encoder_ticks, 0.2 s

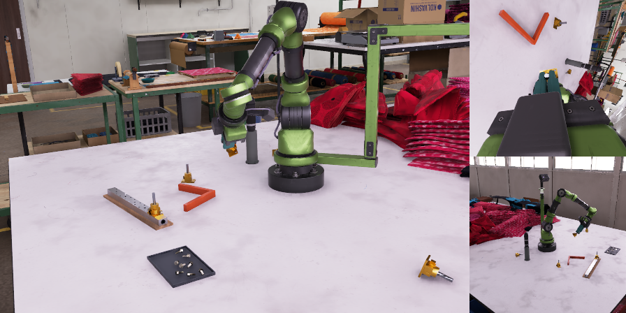R joints -16 20 -24 107 -58 113 11, 255 -111 194, -63 -39 -68, -50 -46 73, 7. Camera 1450 399 540, -89 -36 -29, -37 93 -4
1869,2276,1779,3269,1390,3337,2172,7

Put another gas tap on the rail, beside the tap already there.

1885,2269,1738,3253,1421,3345,2341,0
